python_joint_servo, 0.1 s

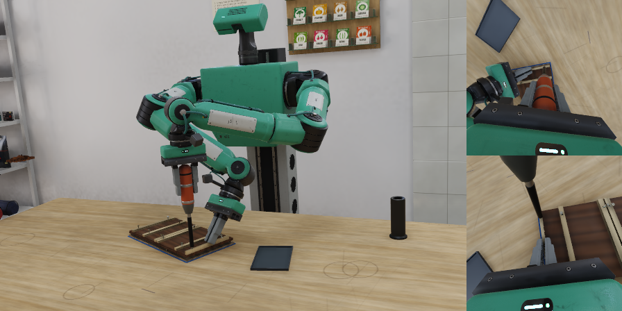R joints 89 -11 -119 72 -119 77 118, 651 109 37, 55 -26 -79, -41 -91 1, 5. L joints 76 15 -62 70 68 -106 93, 709 83 195, 0 -1 -100, 70 -71 0, 34. Torso joints 593. Base. Camera 1798 759 528, -88 -43 -19, -42 90 -8
right.servo_j([1.548, -0.184, -2.078, 1.258, -2.076, 1.351, 2.068])
right.gripper.move(0.005)
left.servo_j([1.325, 0.263, -1.089, 1.217, 1.189, -1.855, 1.620])
left.gripper.move(0.034)
torso.move(0.593)
base.move(0.000, 0.000, 0.000)

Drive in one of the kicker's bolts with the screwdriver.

right.servo_j([1.547, -0.185, -2.078, 1.256, -2.075, 1.351, 2.067])
right.gripper.move(0.000)
left.servo_j([1.320, 0.261, -1.091, 1.212, 1.185, -1.849, 1.618])
left.gripper.move(0.000)
